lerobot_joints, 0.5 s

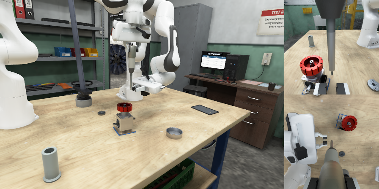R joints 9 -2 46 115 2 67 55, 367 95 368, 0 0 -100, 0 -100 0, 37. L joints -63 16 70 160 90 65 14, 364 127 173, 0 -99 -16, -100 0 0, 14. Camera 1004 -402 389, -71 64 -28, 66 75 5
{"right_j1.pos": 9.1, "right_j2.pos": -1.8, "right_j3.pos": 46.4, "right_j4.pos": 114.6, "right_j5.pos": 1.6, "right_j6.pos": 66.6, "right_j7.pos": 54.9, "right_grip.pos": 46, "left_j1.pos": -63.0, "left_j2.pos": 15.9, "left_j3.pos": 69.9, "left_j4.pos": 160.3, "left_j5.pos": 90.1, "left_j6.pos": 65.2, "left_j7.pos": 13.5, "left_grip.pos": 17}

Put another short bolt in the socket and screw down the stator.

{"right_j1.pos": 8.3, "right_j2.pos": -2.2, "right_j3.pos": 45.5, "right_j4.pos": 115.3, "right_j5.pos": 1.8, "right_j6.pos": 66.3, "right_j7.pos": 53.1, "right_grip.pos": 0, "left_j1.pos": -68.3, "left_j2.pos": 10.6, "left_j3.pos": 70.6, "left_j4.pos": 161.4, "left_j5.pos": 86.8, "left_j6.pos": 71.0, "left_j7.pos": 15.3, "left_grip.pos": 17}
